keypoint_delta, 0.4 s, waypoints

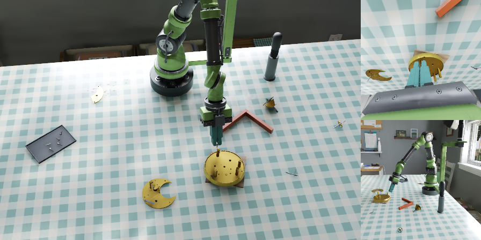R 114 1142 882, 6 93 -36, 97 3 24, 6. Camera 1974, 0 76 65, 100 0 0

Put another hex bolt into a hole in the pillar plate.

R507523500510502504498500500
